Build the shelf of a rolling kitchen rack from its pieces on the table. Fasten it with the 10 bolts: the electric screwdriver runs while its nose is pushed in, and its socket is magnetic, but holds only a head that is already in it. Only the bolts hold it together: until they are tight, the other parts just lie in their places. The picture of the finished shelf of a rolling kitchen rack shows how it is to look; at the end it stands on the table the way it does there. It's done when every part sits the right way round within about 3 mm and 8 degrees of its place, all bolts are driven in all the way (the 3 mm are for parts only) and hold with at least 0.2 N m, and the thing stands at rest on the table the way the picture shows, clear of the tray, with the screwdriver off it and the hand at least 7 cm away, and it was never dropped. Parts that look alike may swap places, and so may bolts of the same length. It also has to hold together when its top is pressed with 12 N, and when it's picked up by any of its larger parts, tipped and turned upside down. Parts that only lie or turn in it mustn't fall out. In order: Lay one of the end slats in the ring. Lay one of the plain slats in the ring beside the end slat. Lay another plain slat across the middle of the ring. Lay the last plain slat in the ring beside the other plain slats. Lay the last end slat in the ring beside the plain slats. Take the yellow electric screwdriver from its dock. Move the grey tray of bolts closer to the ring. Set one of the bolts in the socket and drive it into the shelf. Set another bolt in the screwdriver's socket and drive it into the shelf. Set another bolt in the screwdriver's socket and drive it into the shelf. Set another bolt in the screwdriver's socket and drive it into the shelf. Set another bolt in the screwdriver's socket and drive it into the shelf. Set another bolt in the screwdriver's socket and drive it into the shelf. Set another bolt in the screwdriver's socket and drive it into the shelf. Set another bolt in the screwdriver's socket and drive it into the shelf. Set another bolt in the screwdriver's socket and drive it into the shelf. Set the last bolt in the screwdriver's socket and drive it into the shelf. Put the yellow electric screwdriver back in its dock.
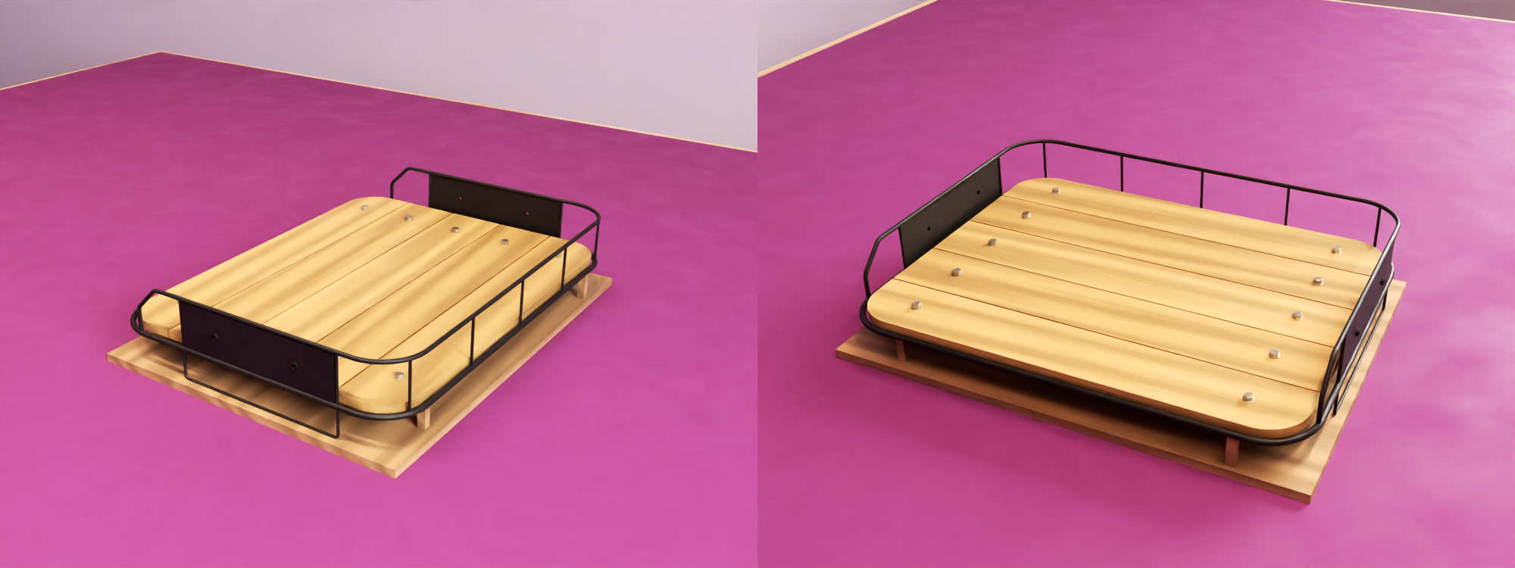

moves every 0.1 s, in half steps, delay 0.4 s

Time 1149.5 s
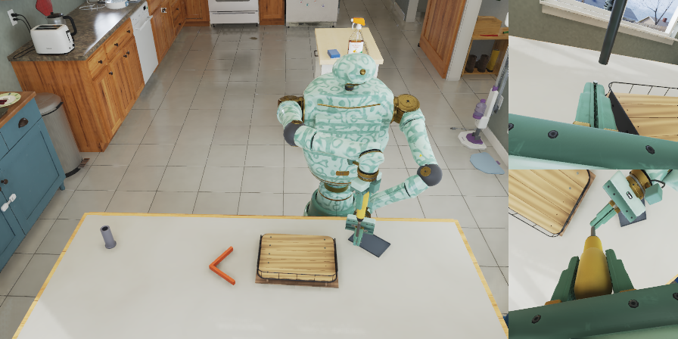C537 R593752517500600502575499566034e533704561 L591801512464506407407498536002e664754560

R500508502
R500506502
R500506500
R500508500
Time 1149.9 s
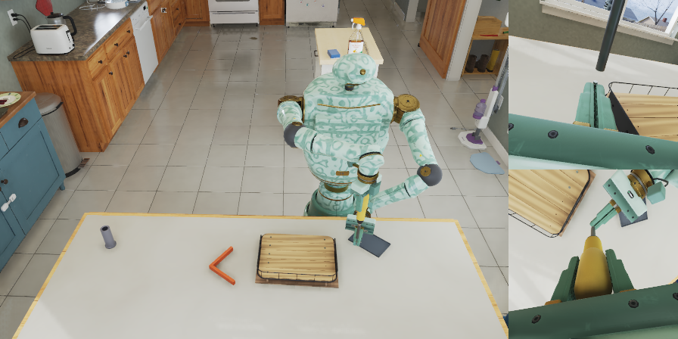C537 R593754517500600502575499566034e534705561 L591802512464506407407498536002e664754560

R500508500
R500508500
R500506500
R500508500
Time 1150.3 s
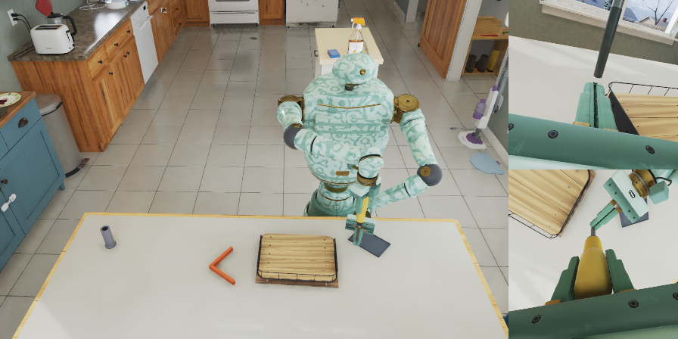C537 R593756517500600502575499566034e534706561 L591801512464506407407498536002e664754560

R500508500
hold
R500504502 L500492502
hold
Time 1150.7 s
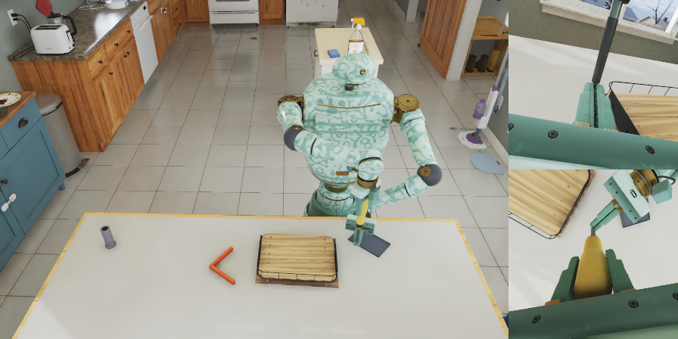C537 R593758516500600502575499566034e534708561 L591802512464506407407498535002e664754560

R500506500
hold
hold
R500506502
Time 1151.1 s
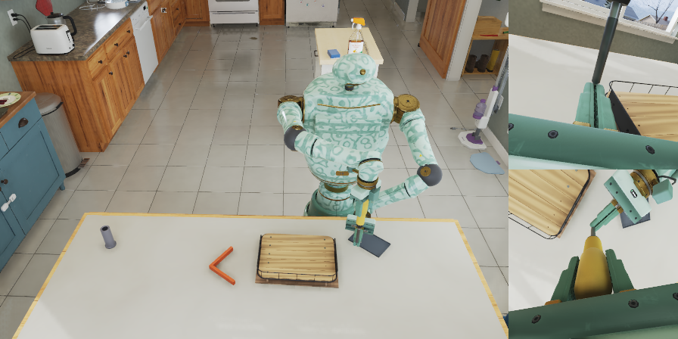C537 R593759516500600502575499566034e534708561 L591802512464507407407498535002e664754560

hold
hold
R500506500 L500494500498500500504
hold
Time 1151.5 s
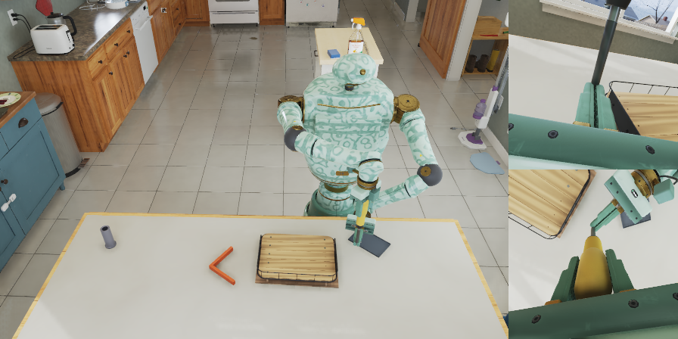C537 R593760516500600502575499566034e534708561 L591802512464506407407498536002e664753560

R500502502
R500498502
R500498502
R500500502 L500496502
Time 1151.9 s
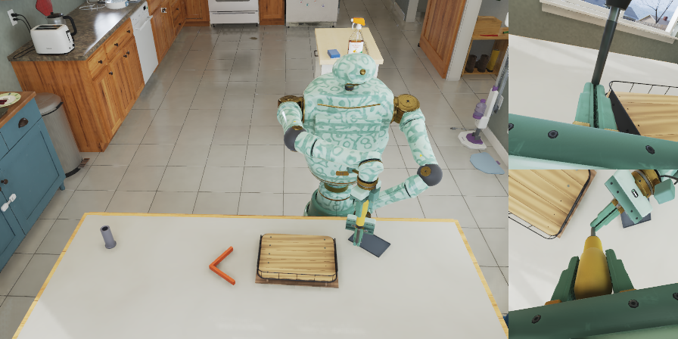C537 R593760516500600502575499566034e534709561 L591802512464507407407498536002e664753560

hold
hold
Re498522498
hold
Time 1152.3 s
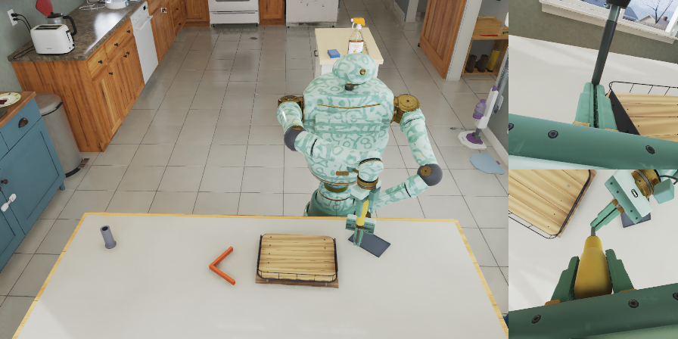C537 R593759516500600502575499566034e534708561 L591802512464506407407498536002e664753560

hold
hold
hold
hold
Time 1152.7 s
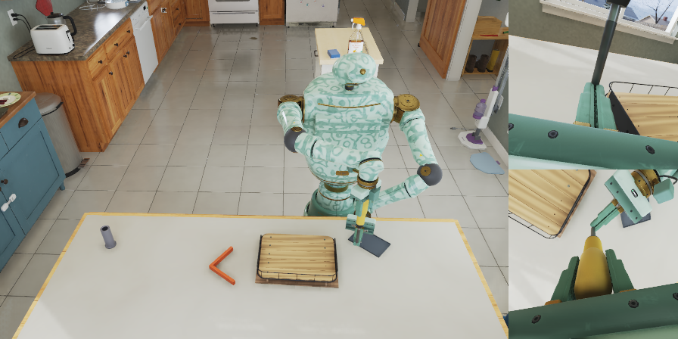C537 R593759516500600502575499566034e534710560 L591802512464506407407498536001e664753560

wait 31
L500498502498500500514
hold
L500498502
hold
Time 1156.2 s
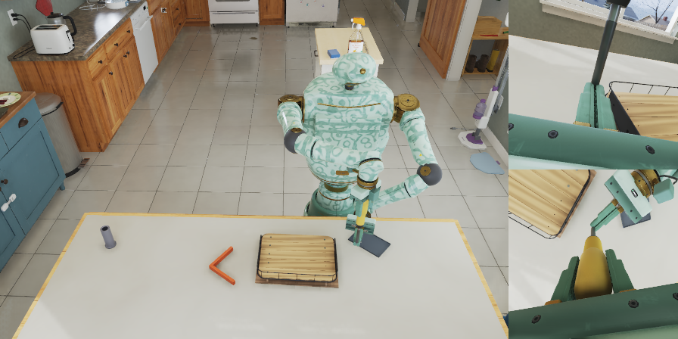C537 R593759516500600502575499566034e534711560 L591802512464506407407498536001e664753560

R502492502 L502500504
R502484502 L505500513
R496478502 L508502525508500505500
R480474502 L514512538527498513500
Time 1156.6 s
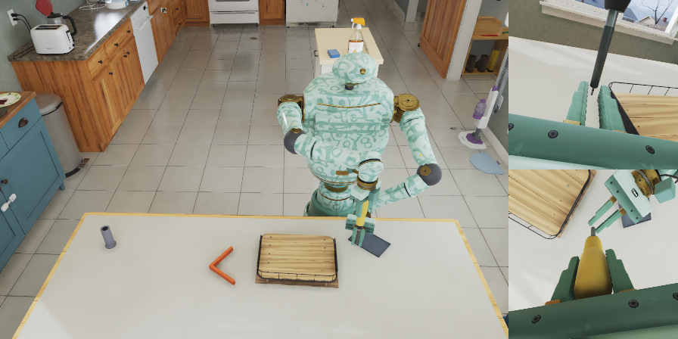C537 R593760516500600502575499566034e534711560 L591801512464505407407498536015e663753560

R457480504 L518522544544494520503
R437498506 L513526535560488528500e536490500
R421516506 L509528527569482531495
R415526506 L512530525571476529500e528482499
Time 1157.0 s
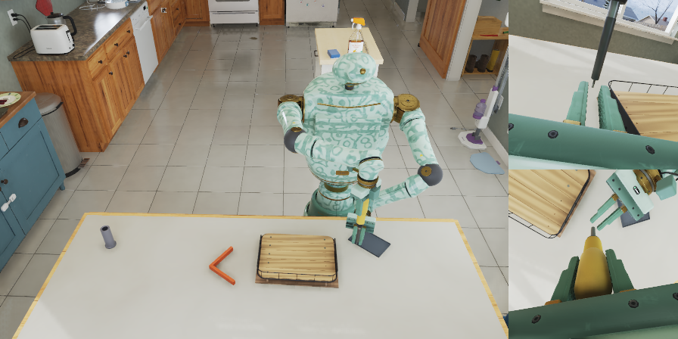C537 R593758516500600502575499566034e534710560 L591802514464506407407498536015e665754561

R421528506 L514530525572472527500
R437534508 L513528529570466525500
R459540506 L515528532568460521500e506486497
R481542504 L513528531567456515500
